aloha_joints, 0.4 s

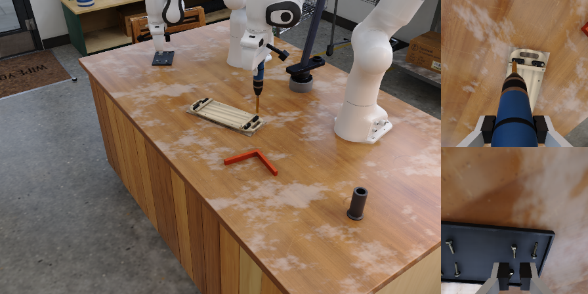R joints -57 19 9 152 -18 11 -183, 351 -643 33, -2 1 -100, -47 -88 0, 10. L joints 41 -22 4 159 2 45 -17, 321 105 227, -1 2 -100, 87 49 0, 37. Camera 1173 1180 917, -43 -67 -60, -84 55 -2
[0.709, -0.390, 0.073, 2.770, 0.033, 0.779, -0.297, 0.46, -0.990, 0.330, 0.155, 2.649, -0.313, 0.191, -3.191, 0.13]

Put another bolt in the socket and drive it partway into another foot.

[0.708, -0.380, 0.075, 2.774, 0.032, 0.766, -0.295, 0.00, -0.990, 0.330, 0.156, 2.649, -0.312, 0.191, -3.192, 0.13]
